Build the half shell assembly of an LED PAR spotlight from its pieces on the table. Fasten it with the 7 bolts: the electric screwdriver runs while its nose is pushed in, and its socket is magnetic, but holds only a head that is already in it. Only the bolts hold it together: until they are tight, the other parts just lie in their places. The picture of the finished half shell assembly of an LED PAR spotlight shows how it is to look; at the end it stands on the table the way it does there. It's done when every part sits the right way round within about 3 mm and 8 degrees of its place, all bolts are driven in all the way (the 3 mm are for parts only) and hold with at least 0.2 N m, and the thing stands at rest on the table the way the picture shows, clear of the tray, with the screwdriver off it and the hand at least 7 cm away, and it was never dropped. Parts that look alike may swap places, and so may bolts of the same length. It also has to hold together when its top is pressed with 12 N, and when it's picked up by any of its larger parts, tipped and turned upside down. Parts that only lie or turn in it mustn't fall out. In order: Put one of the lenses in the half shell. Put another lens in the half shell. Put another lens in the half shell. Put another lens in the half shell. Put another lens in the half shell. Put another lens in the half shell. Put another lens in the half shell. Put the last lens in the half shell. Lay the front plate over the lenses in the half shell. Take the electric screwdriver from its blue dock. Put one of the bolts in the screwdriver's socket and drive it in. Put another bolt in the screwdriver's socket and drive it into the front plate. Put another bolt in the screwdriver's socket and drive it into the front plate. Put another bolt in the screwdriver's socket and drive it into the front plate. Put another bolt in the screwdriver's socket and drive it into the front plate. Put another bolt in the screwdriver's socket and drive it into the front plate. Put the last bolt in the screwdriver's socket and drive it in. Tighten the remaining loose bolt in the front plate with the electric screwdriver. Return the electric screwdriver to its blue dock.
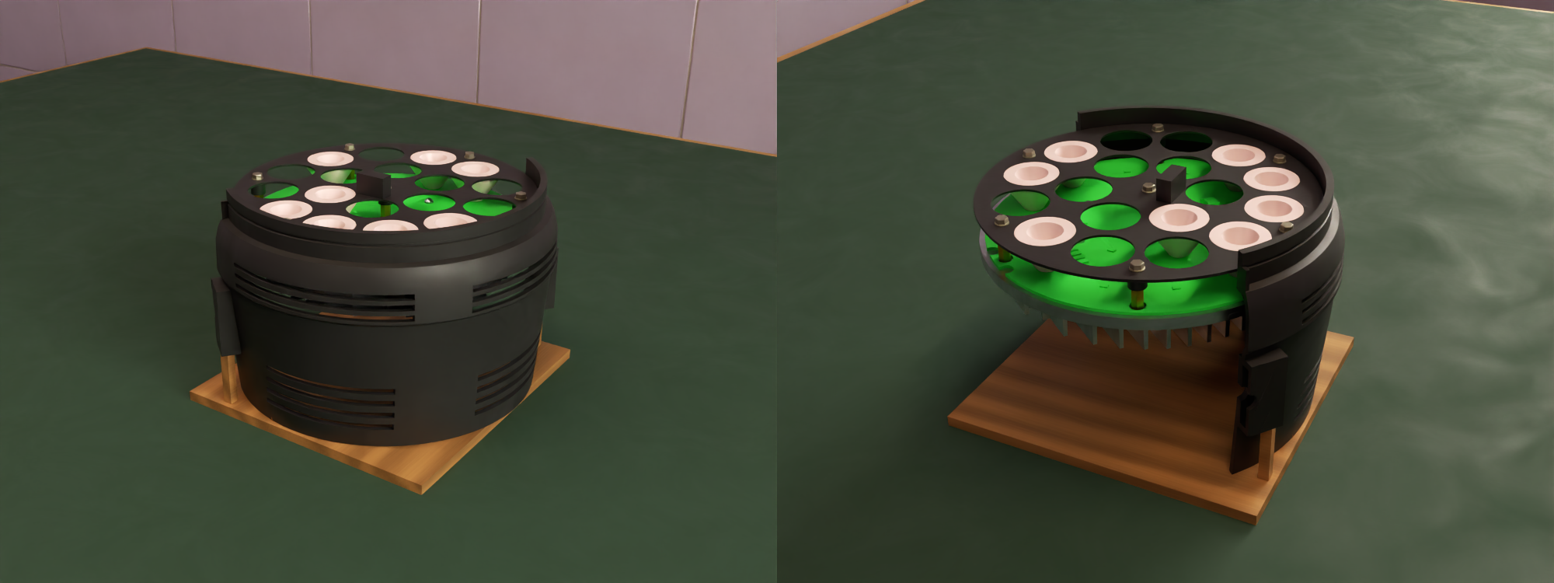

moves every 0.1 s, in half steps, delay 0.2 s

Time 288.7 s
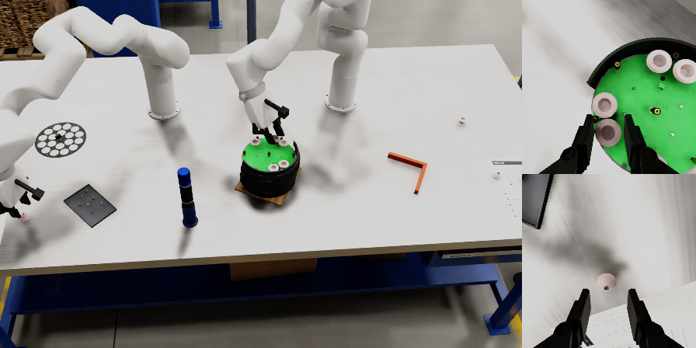C549 R327819488500600499473499404044e393719562 L517800547543586471436506424036e569694615

L500460498
L500462500
L502474500500500500500
hold
hold
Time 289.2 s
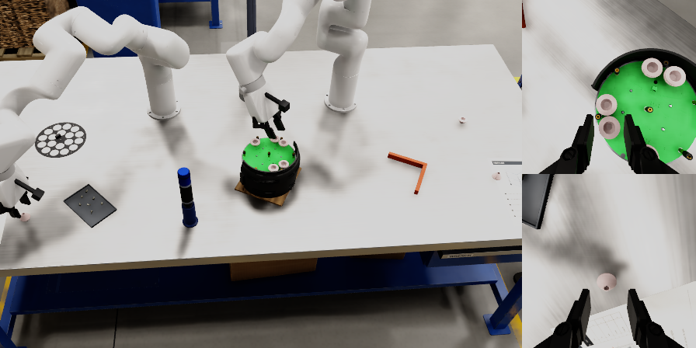C549 R327819488500600499473499404044e393719562 L517793547542586471436506424036e571693620

hold
L500500500
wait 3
R500504502
R498512504
R495524508
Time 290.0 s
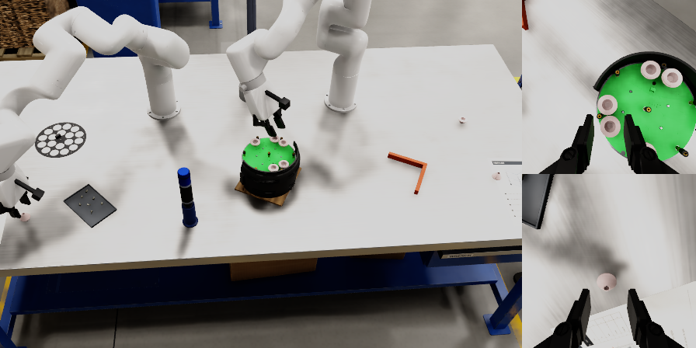C549 R327819488500600499473499404044e393719562 L518792547542586471436506424036e571693620

R493536509
R493536507
R498530502
R502516498
hold
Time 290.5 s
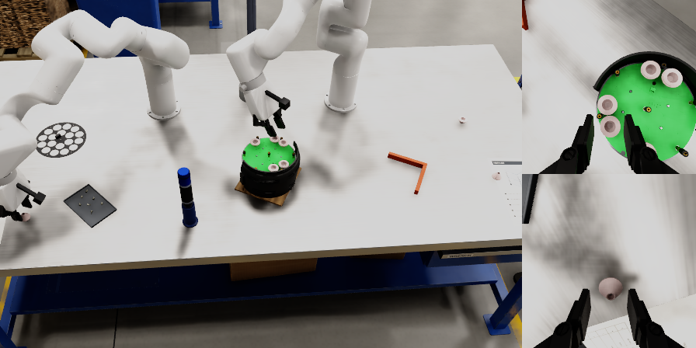C549 R325827490500600500473500404044e391722560 L518792547542586471436506424036e571693620

hold
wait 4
R498504498
R498508498
R500510498
R500510498
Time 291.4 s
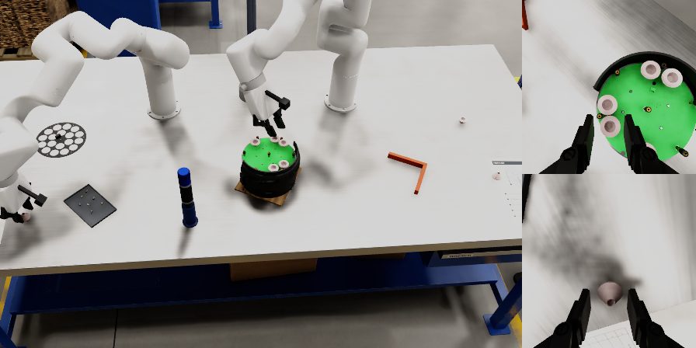C549 R325828489500600499473499404044e391722560 L518792547542586471436506424036e571693620

R500510500
R500512500
R500508500
R500500500
hold
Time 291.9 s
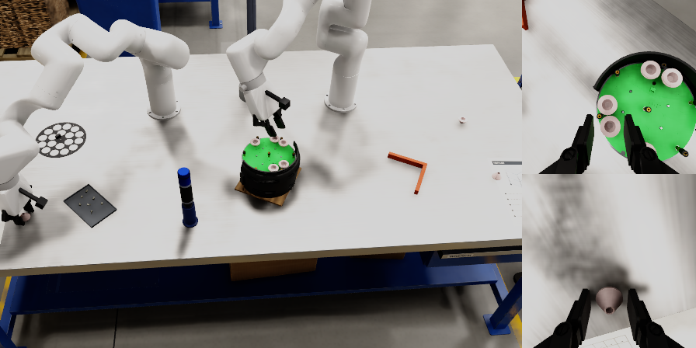C549 R326831489500600500473500404045e391723559 L518792547542586471436506424036e571693620

hold
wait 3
R500500500500500500471
hold
hold
hold
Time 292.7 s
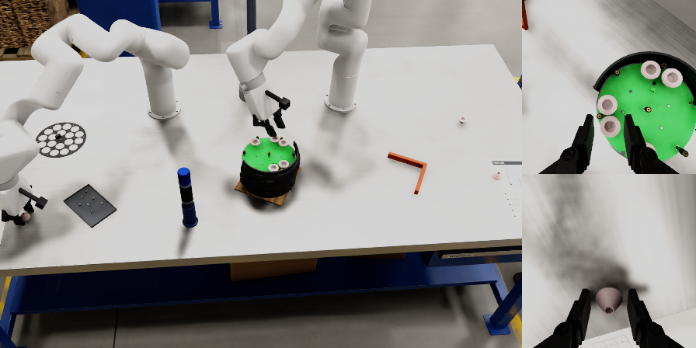C549 R326831489500600500473500404044e391723559 L518792547542586471436506424036e571693620

hold
hold
hold
hold
hold
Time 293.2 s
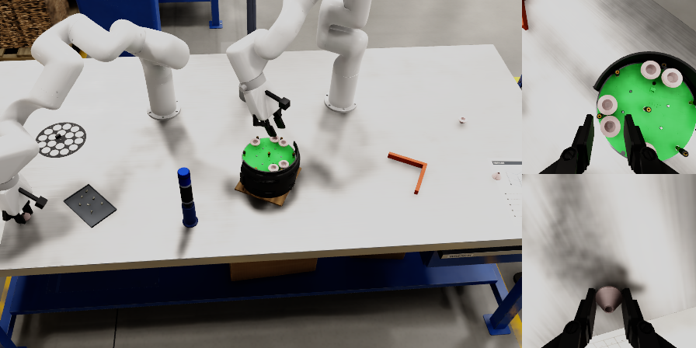C549 R326830489500600500473500404031e391723559 L518792547542586471436506424036e571693620

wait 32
R500498498 L500494500
R502492498 L500484500
R502478500 L495470492501504508500
R504464500 L490462481503508516505
R514452501498500496500 L483456464504514528500
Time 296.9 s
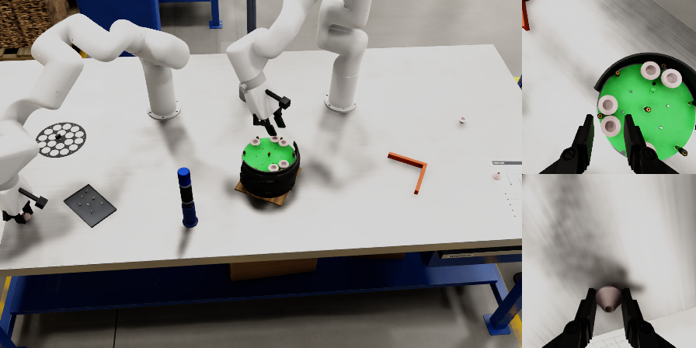C549 R326829489500600500473500404031e391722560 L517790547542586471435506424036e572693622

R532446501499500490500 L472454453505520541503
R550442502495500484500 L465452441506526553500
R568446502494500477500 L459456434503532560500
R584448503492500471500 L458458426498534566500
R594448502493500469500 L456456426494534568500
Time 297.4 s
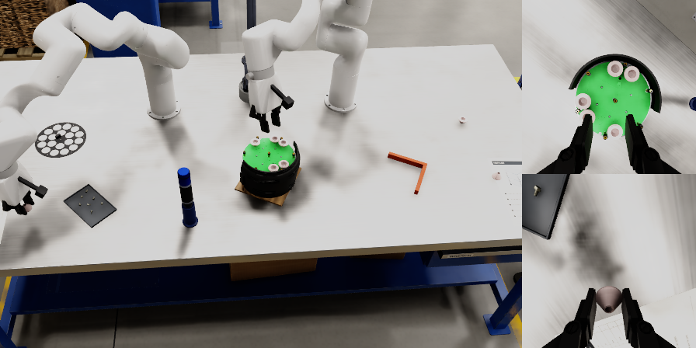C549 R334816490508600497473499404031e394714567 L511778536506595470424485436039e577692629

R594452504493500467500 L460456428490532567500
R596456502493500467500 L464454427488530565500
R594456502493500469500 L466458431485528563503
R596454502493498469500 L466458433483526563500
R594450502491498469500 L463460435481524563504
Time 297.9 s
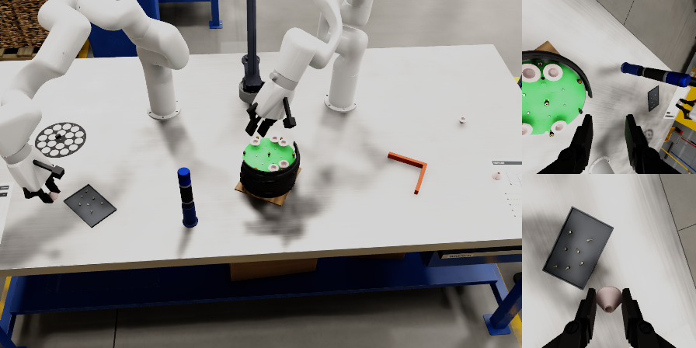C549 R357804490534594490473500404031e398706576 L500766518446580472431439461039e578692623

R598448502491500467500 L460452428476522566500
R600446500491500467500 L458452426474520568500
R600446500493500467500 L458452428475516564500
R598448502493500465500 L455456434477512558500
R598450502491500467500 L450466450480510546504
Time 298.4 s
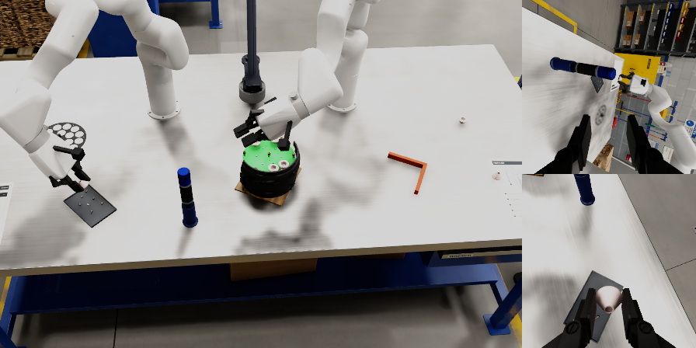C549 R383790491557580483473499404031e402700584 L491755500409533476470406487043e572696605

R596450504491500467500 L447478461487506535500
R598448502491500465500 L448488476492502521497
R590448502491500467500 L455496488e476516480
R598448502491500467500 L466500495
R598446502491500467500 L480500498
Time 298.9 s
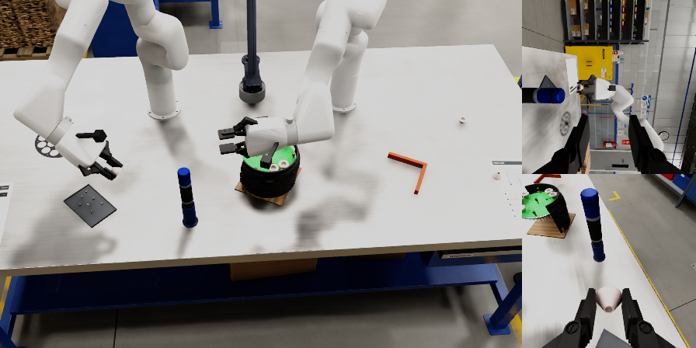C549 R408777491578559478473500404031e406697591 L479748489402501479499400501047e566703592

R598452502491500467500 L494500496
R598450504491500467500
R598448504491500467500
R596446504491500467500
R596448504491500467500
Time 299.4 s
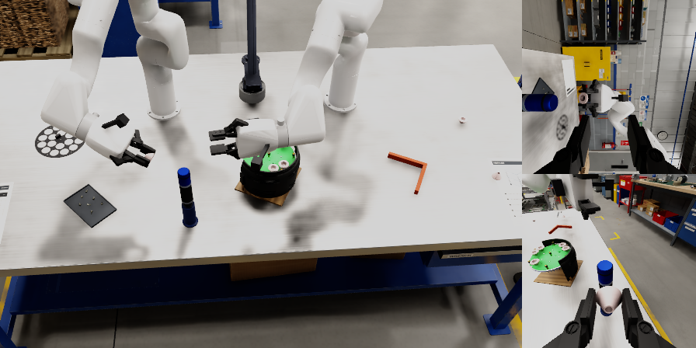C549 R434764492591533475473500404031e411694597 L475748488402500479499400501044e565703592

R590452504491500469500
R576460502492502473500
R562466501494502477500
R544476502495500486500
R524488502499500492500
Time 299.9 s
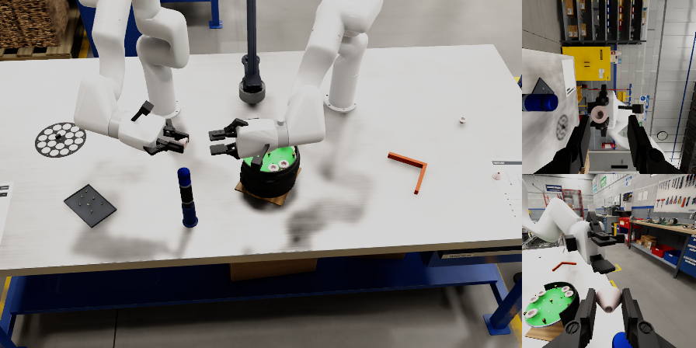C549 R456751493596506473473499404031e414694600 L475748489402500479499400501044e565703592

R510492501
R506498501500500498500
R500500500
hold
hold
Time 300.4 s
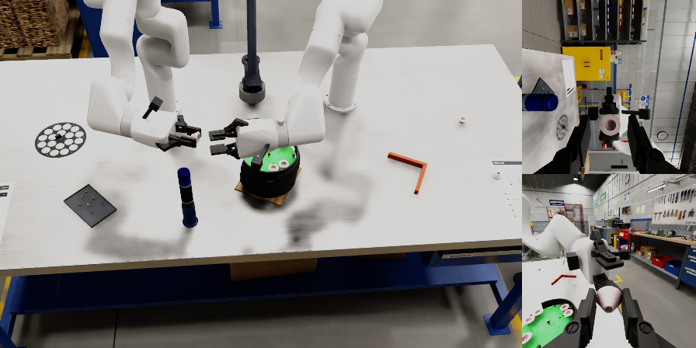C549 R461748493596500473473500404031e415693600 L475748489402500479499400501044e565703592

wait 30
L498500502
L494500503
L484500505
L473500508
L469500507
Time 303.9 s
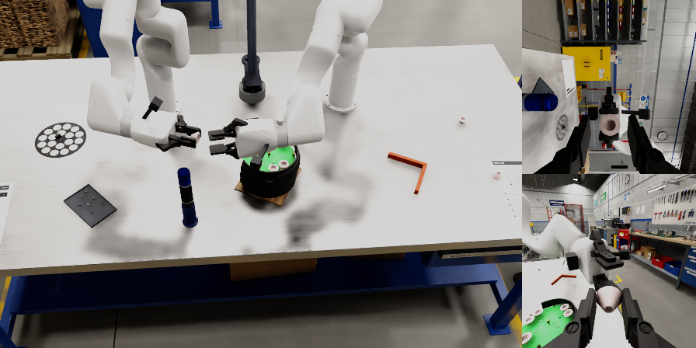C549 R461749493596500473473500404031e415693600 L473748489402500479499400501044e564703592

L473500506
L480498504
L486500503
L492500501
L498502500500500500500
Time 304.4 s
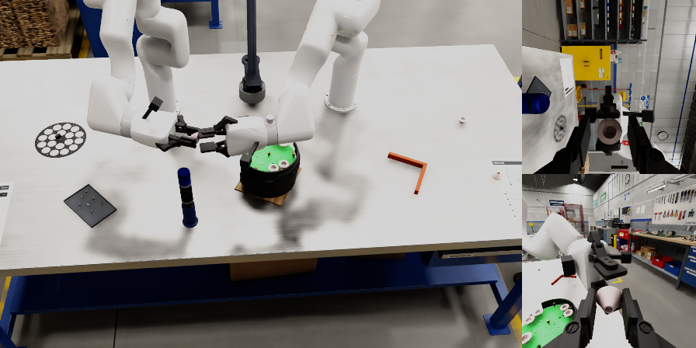C549 R461749493596500473473500404031e415693600 L467748491402500479500400501044e562704592

hold
L500500500500500500471
hold
hold
hold
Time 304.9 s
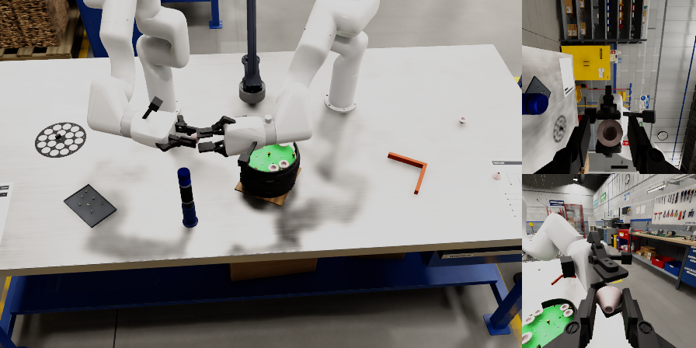C549 R461749493596500473473500404031e415693600 L467748491402500479500400501043e562704592

hold
hold
hold
hold
hold
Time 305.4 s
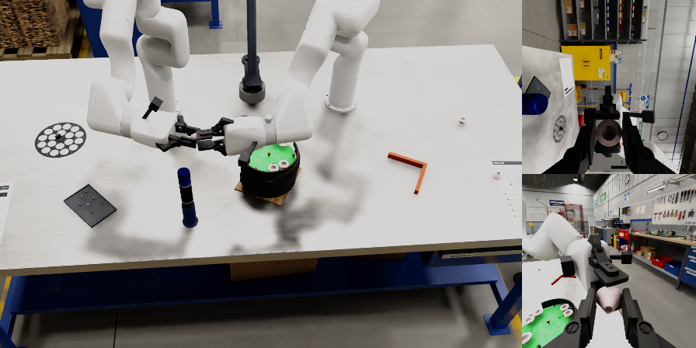C549 R461749493596500473473500404031e415693600 L467748490402500479500400501031e562704592

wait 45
R500500500500500500515
R500500500500500500513
hold
hold
hold
hold
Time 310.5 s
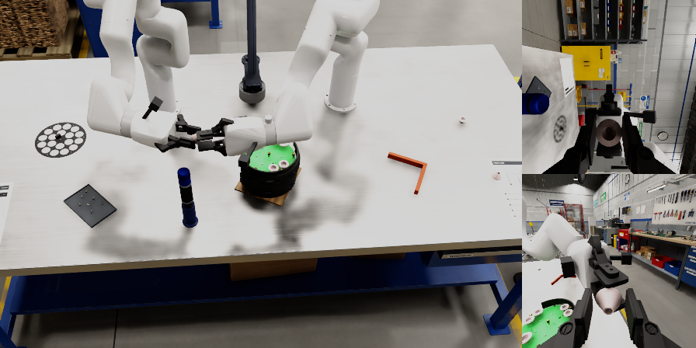C549 R461749493596500473473500404044e415693600 L467749490402500479499400501031e562704592

R498500500 L502498500
R492500503 L506498499
R479502506 L512498497
R467502509500500504500 L520496496496500496500
R458504517503500510500 L524496496493502489500
R452504526506500521500 L528494498486502479500
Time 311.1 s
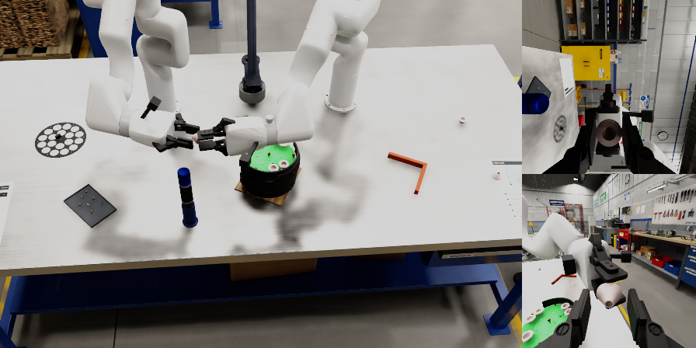C549 R458749494596500473473500404044e414693601 L469748490402500479499400501031e563704592

R451510532509500533500 L526496502479504468500
R455512536512500547500 L521496508472508455500
R462516541515498557500 L519502512466512447500
R464516545519498564500 L517504511463516443500
R466518547519498566500 L515510513463520443500
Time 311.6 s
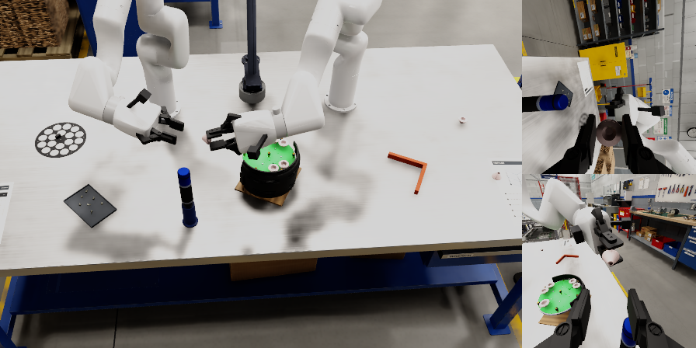C549 R447751502592529474473499404044e418692614 L475748491405523481473406519031e565700597

R466516547518500568500 L517512515463526443500
R466518547518500568500 L519512514465530445500
R466516547518500570500 L519516514467534445500
R464514549520500570500 L519518518468538445500
R466514547520500568500 L518520520472542447500
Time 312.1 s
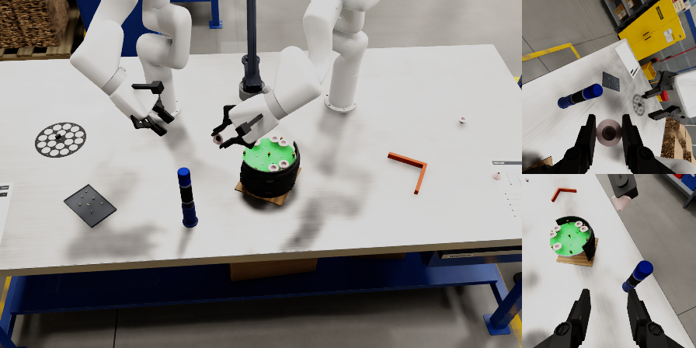C549 R437756514560578483473499404044e426694629 L480750494423562486442441556031e564699600

R466510543519498564500 L521520518474546450500
R473508538515498555500 L521520516478550452500
R477506530512500543500 L517518515482552454500
R488504519509500531500 L519520516484556456500
R495504512506500519500 L516522519487558459500
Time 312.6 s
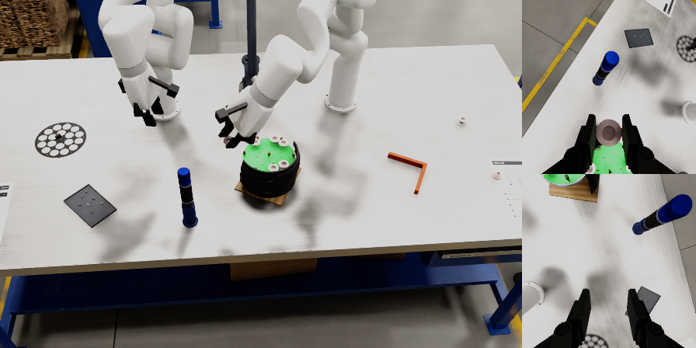C549 R429759525512599496473499404044e432696634 L485755499452588493455483588031e561701598

R499502506503498508500 L518520520491560461500e467522481
L518520520495562461500
L521520518499564464500
L519522518501564468500
L518524520505566470500
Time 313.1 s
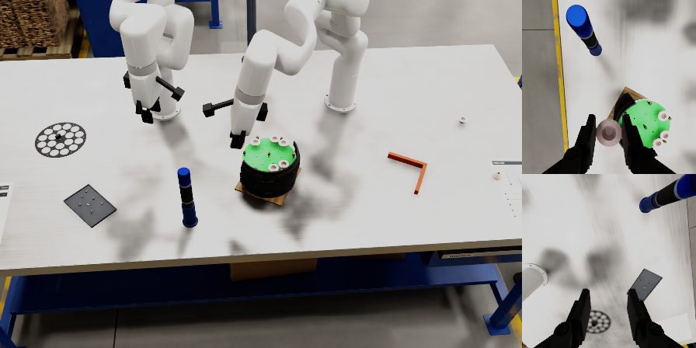C549 R427759527500600499474499403044e432697634 L490760503484599500504500600031e554707593

L520524520508566473500
L520524522512568475500
L520526520514566477500
L518526520518568479500
L520528520520568482500
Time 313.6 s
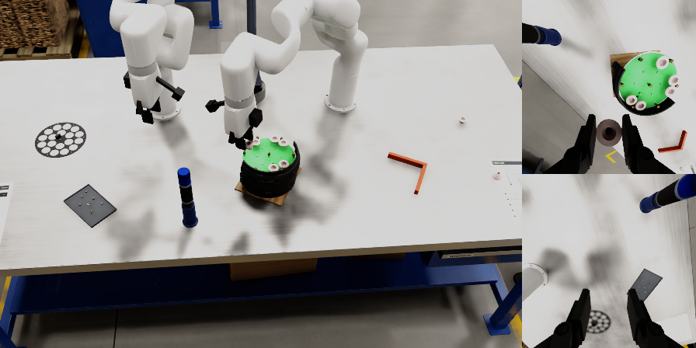C549 R427759527500600499474500403044e432696634 L495765508511599507559488580031e549712589

L520526520521566486500
L520526520523566490500
L518528520525566492500
L520526520527564494500
L520526522528566496500
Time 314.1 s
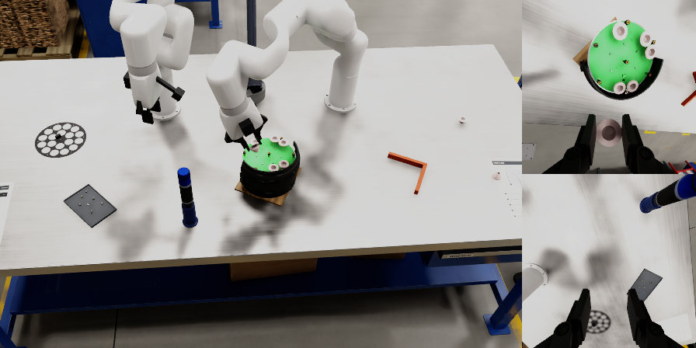C549 R427759527500600499474500403044e432696634 L500772513530595512590468528031e547714587

L520528520528566498500e503490510
L520532520528564500500
L519534518526560502500
L515538513522550504500
L509544511518538504500
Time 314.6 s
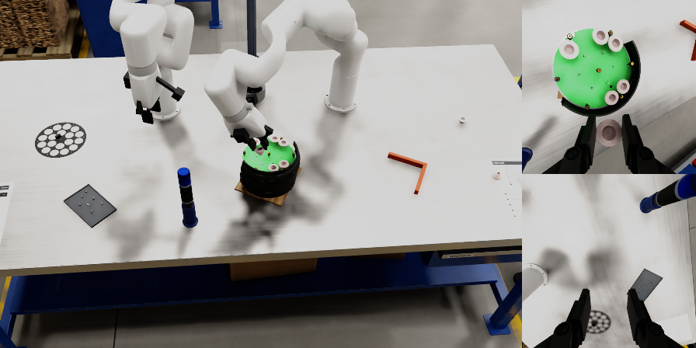C549 R427759527500600499474500403044e432696634 L505780518540591514588466466031e548712589

L507544507512524503500
L506538504506512502500
L502528502502504502500
L498516502
L500508500
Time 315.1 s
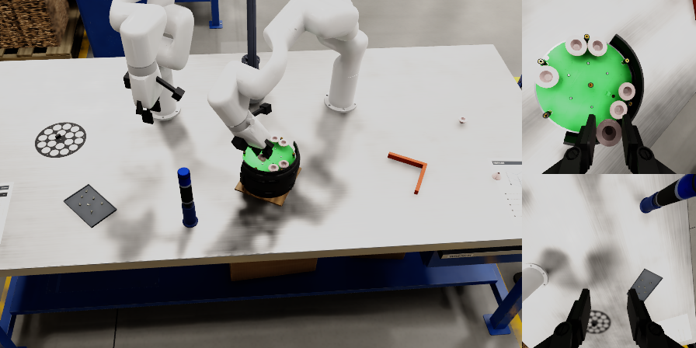C549 R427759527500600499474500403044e432696634 L507791520541590514577474441031e550711589

hold
hold
hold
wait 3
L500502500
L500504500
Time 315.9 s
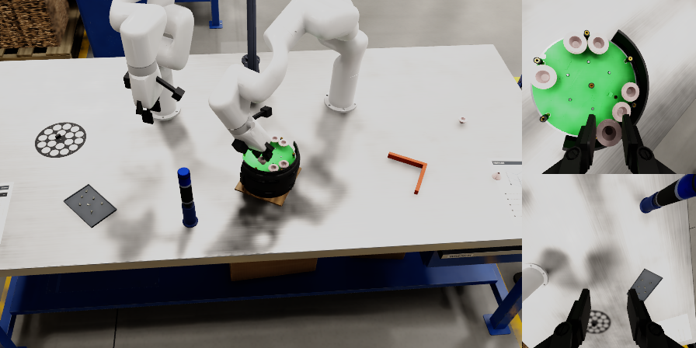C549 R427759527500600499474500403044e432696634 L507792520541590514577474441031e550711589

L500508500
L498512500
L500512500
L500512500
L500510500500500502500
L500512500
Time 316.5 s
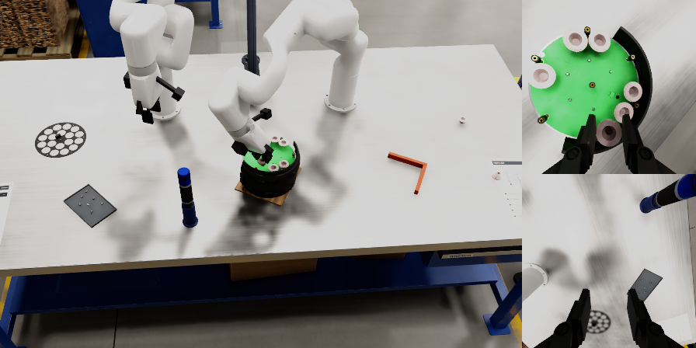C549 R427759527500600499474500403044e432696634 L507794520541590514577474441031e550712588

L502512500
L500512500
L500512500
L498512500
L500514500
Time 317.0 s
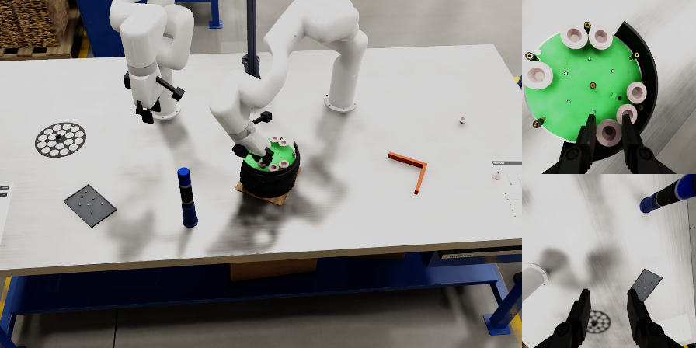C549 R427759527500600499474500403044e432696634 L507797520540590514577475441031e550712588

L500514500
L500514500
L500510500
L500500500
hold
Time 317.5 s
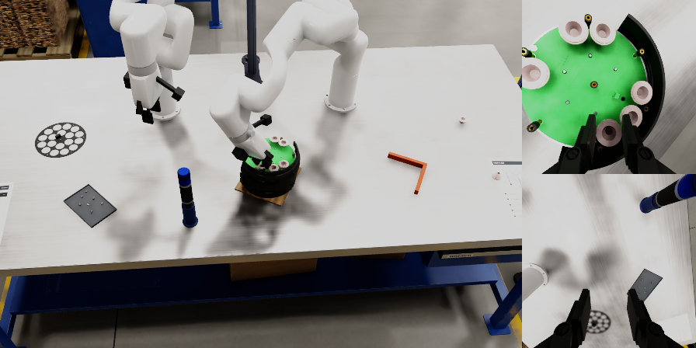C549 R427759527500600499474500403044e432696634 L507800520540590514577475441031e549713587

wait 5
L500500500500500500515
L500500500500500500505
hold
hold
hold
L500496500
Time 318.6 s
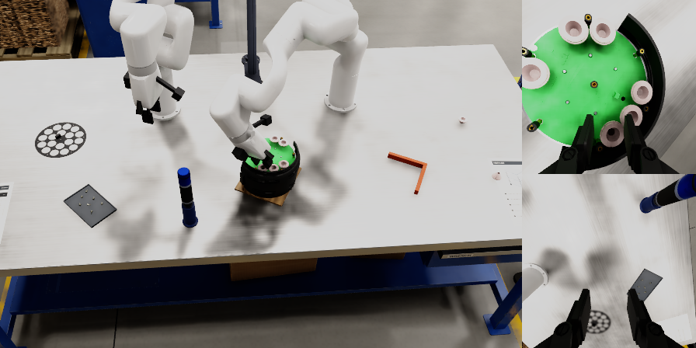C549 R427759527500600499474500403044e432696634 L507800520540590514577475441036e549713587

L500488500
L500472500
L500460500
L498462500
L500472500
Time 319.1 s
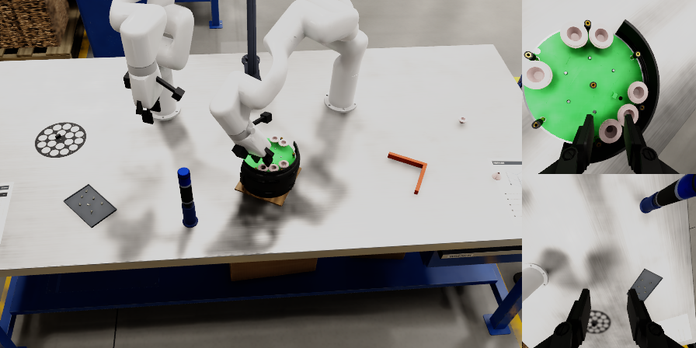C549 R427759527500600499474500403044e432696634 L507795520540590514577475441036e550712588

L500488500
hold
L500500500
hold
hold
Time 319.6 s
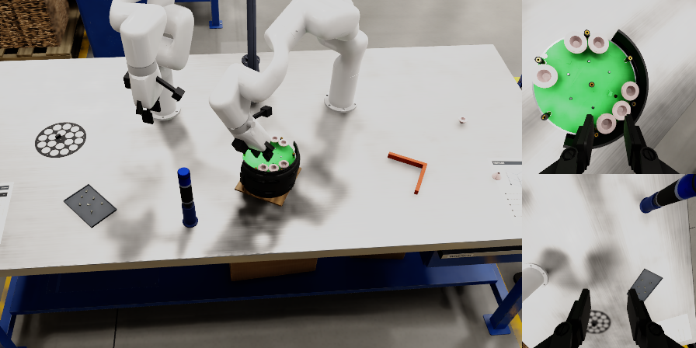C549 R427759527500600499474500403044e432696634 L507791520540590514577475441036e550711588

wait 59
L500496500
L500488500
L508478501496494502500
L522472506492488503500
L541472512488476505500
L561476519481464508500
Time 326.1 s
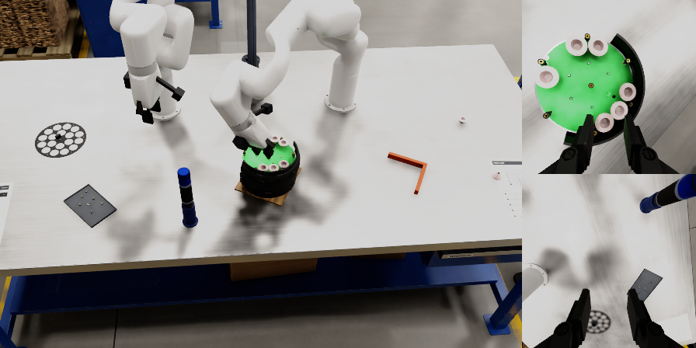C549 R427759527500600499474500403044e432696634 L509788520539591513580474445036e553709591

L578482525477452512504
L592492530475442514500
L602502533475436514500
L602506531477436516497
L600506532481434514500
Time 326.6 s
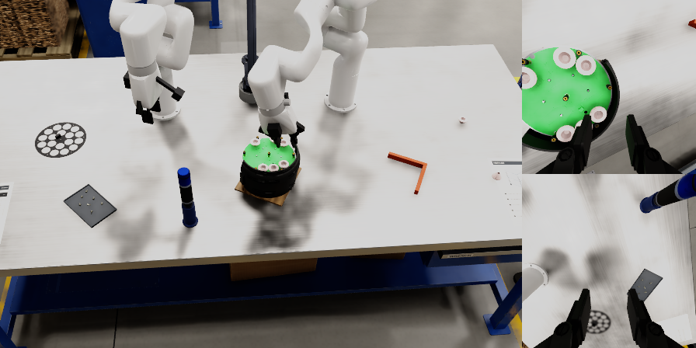C549 R427759527501600500474500403044e432696634 L530784527525597508597476491040e570696608

L600506530483432515500
L600508532485432513500
L604508531487432511500
L602508531491436509500
L606508529491434509500
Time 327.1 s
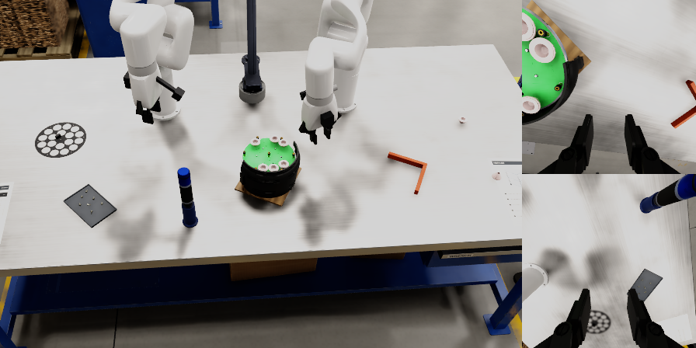C549 R427759527501600500474500403044e432696634 L556786535509600503586490551037e584692629

L604508529493434507505
L602510525496438506500
L603510521496440504500
L605512515498440504500
L607516513500442502500
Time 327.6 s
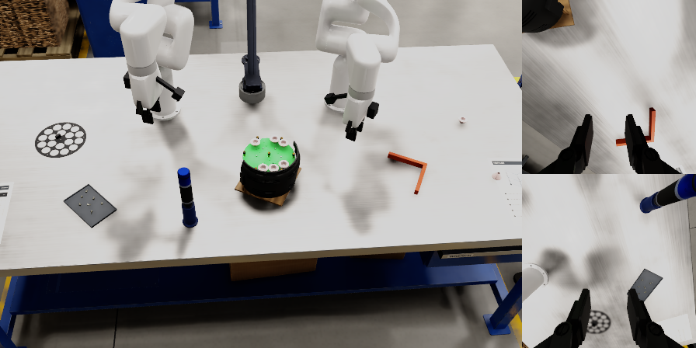C549 R427759527501600500474500403044e432696634 L583788542502600500543499590043e588694643

L610516507500446500500
L606516505500452500500
L608516501500456498500
L607516497500458498503
L605518493498462496500
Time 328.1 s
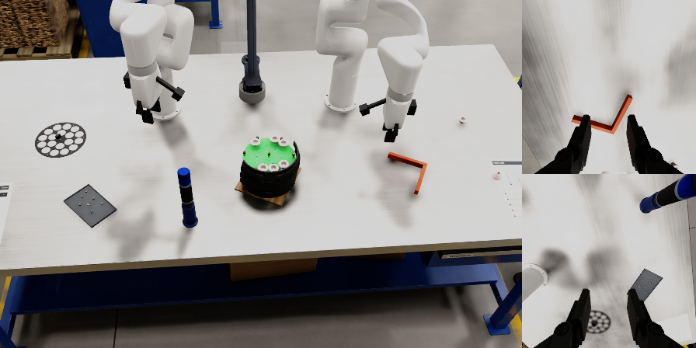C549 R427759527500600499474500403044e432697634 L612793544500600500497500600043e587693640

L609520491498466496500
L607520491500470496495
L605518489500474498497
L607520487500476498500
L610524483500480496500
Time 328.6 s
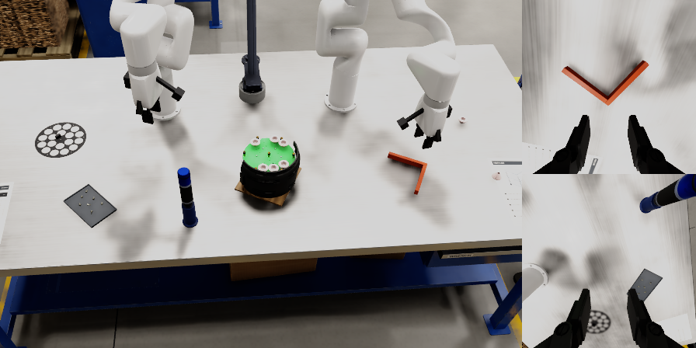C549 R427759527500600499474500403044e432697634 L639797542502600501467500594041e588692624

L606524483498482496500
L606522485498484498500
L607516487498486500500
L606516485498490500500
L606518483498492500500
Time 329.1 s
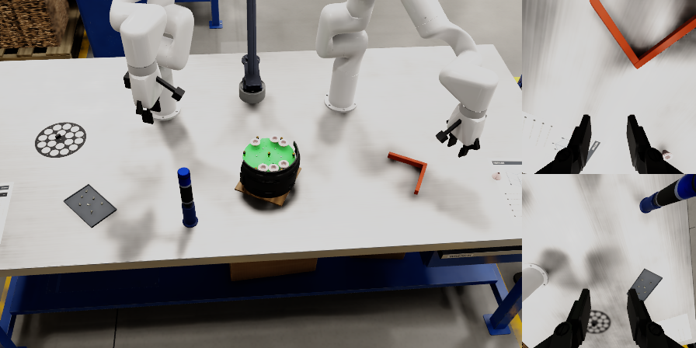C549 R427759527500600499474499403044e432697634 L668803538503600501452500588043e594698602

L602522484498494502500e546550430
L603524487498494502500
L589530491500496502504
L575536490
L555542491498500502500
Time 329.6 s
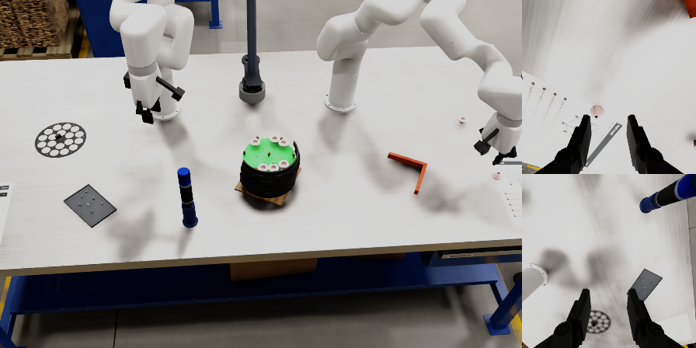C549 R427759527500600499474499403044e432697634 L694809535501600501447500585043e607711585

L536540497
L520532500
L504524496
L500516500500500498497
hold
